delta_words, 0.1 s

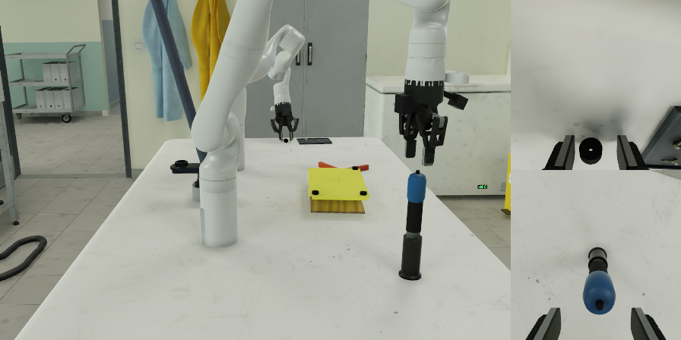R 331 266 1044, 0 100 0, 27 0 -96, 59. L 133 513 2337, 8 88 -46, 99 0 17, 36. Camera 1303, 0 28 96, 100 1 0

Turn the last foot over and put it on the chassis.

L up 1 close 1
